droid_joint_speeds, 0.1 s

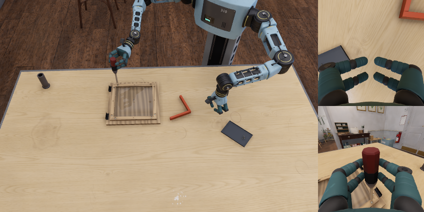R joints 54 72 -73 102 -26 -25 -163, 649 -345 963, 98 9 -16, 10 -100 0, 25, tips 18 -20 131, 19 21 130, -19 21 130, -19 -21 131. L joints 78 51 -88 93 82 -83 105, 505 247 842, 0 0 -100, -47 -88 0, 11, tips 19 13 109, 19 -14 109, -19 -13 109, -19 13 109. Torso joints 658. Base. Camera 1363 443 1995, -49 -33 -81, -57 82 1

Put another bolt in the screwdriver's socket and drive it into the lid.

[0.00, 0.00, 0.00, 0.01, 0.00, 0.00, 0.00, 0.91, 0.000, 0.000, 0.000, 0.000, 0.000, 0.000, 0.000, 0.000, 0.000, 0.000, 0.000, 0.000, -0.07, 0.16, 0.04, -0.07, -0.02, 0.05, 0.45, 0.90, 0.000, 0.000, 0.000, 0.000, 0.000, 0.000, 0.000, 0.000, 0.000, 0.000, 0.000, 0.000, 0.000, 0.000, 0.000, 0.00]
